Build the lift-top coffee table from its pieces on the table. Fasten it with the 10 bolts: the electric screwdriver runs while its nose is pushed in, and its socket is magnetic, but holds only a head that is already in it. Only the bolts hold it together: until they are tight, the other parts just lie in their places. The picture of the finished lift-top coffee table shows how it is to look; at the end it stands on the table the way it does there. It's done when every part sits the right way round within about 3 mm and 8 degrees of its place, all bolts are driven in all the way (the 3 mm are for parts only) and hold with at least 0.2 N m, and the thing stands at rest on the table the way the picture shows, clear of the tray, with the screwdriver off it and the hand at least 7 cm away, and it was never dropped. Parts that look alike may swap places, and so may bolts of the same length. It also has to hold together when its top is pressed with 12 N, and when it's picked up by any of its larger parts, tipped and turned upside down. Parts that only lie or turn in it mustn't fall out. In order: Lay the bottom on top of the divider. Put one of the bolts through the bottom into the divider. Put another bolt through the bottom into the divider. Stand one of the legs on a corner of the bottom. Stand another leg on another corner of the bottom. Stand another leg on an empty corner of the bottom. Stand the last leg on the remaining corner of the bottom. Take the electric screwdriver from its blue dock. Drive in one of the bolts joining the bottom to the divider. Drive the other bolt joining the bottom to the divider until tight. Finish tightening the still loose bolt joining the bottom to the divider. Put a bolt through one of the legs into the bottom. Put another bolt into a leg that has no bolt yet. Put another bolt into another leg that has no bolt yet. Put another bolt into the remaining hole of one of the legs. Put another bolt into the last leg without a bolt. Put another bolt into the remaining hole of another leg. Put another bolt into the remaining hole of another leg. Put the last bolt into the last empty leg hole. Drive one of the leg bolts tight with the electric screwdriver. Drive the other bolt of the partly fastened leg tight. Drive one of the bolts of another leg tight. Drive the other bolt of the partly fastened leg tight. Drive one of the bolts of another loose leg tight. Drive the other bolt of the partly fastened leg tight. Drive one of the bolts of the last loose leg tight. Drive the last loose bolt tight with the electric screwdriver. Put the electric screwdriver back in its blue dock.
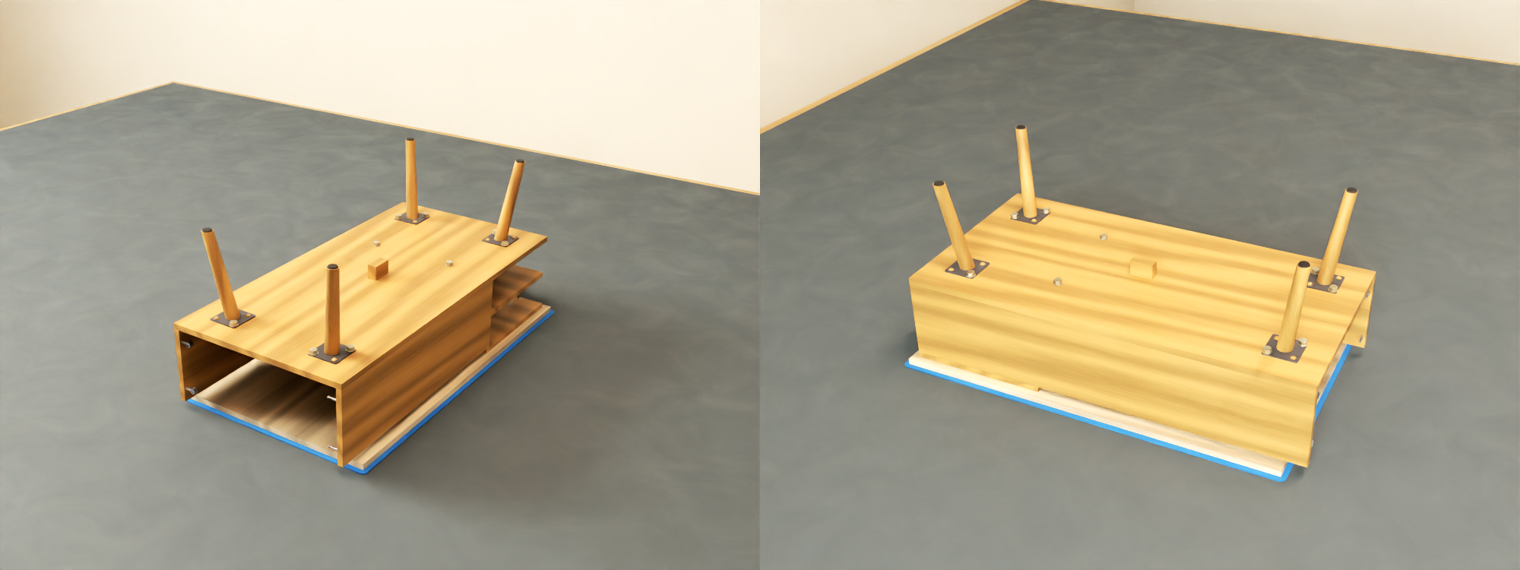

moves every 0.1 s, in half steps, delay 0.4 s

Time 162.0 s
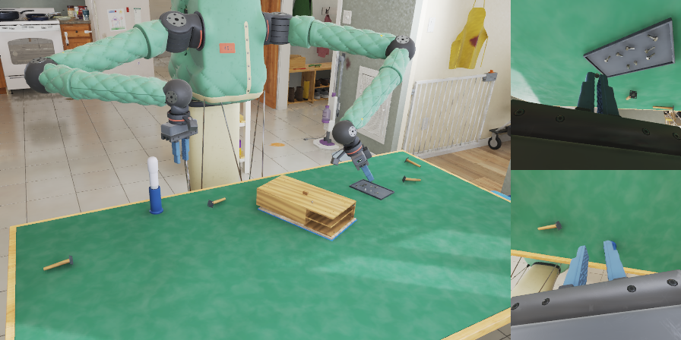C525 R443639560500600500437501422024e324582604 L610675610551586498506499600006e649568702

L413484433503500552500
L415488439503500552500e471546458
L419490441502500546500
L421500447503498539500
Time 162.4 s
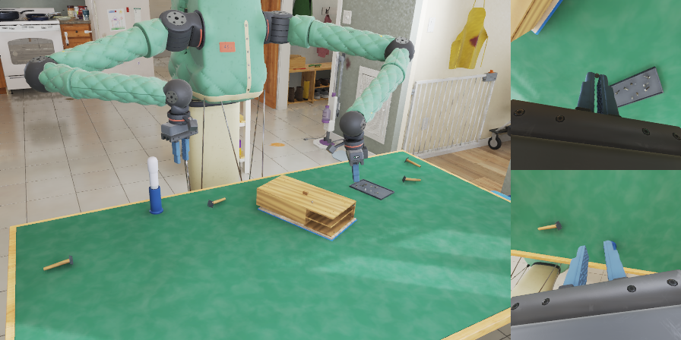C525 R443640560500600500437501422024e324581604 L592670595514599501505498600006e647570698

L435510462501498526500
L452512474500500513500e471530463
L472510487499500507500
L484506494499500503500
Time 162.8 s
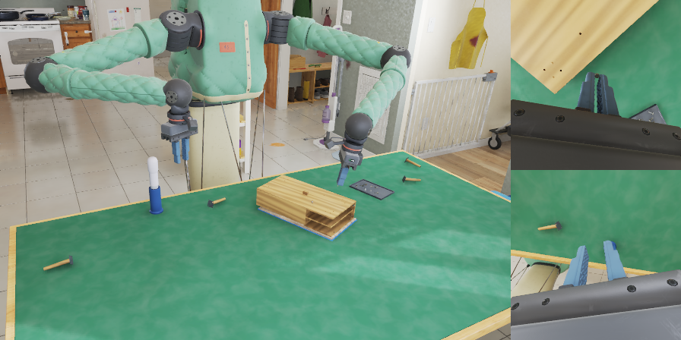C525 R443640560500600500437501422024e324581604 L575667582479598503506498600006e642577691

L494502501
hold
L501498502
hold
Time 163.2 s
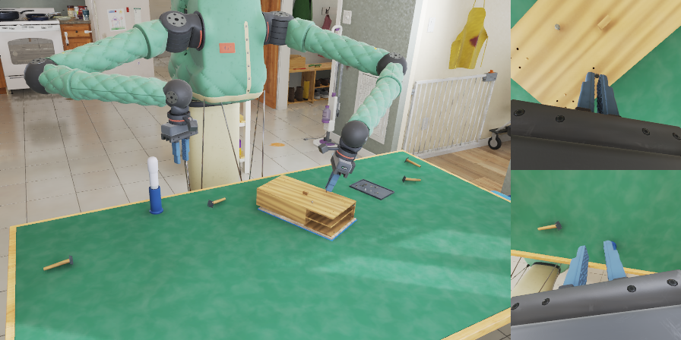C525 R443640560500600501437501422024e324582604 L565670576470595503506498600006e637583685

hold
hold
hold
hold
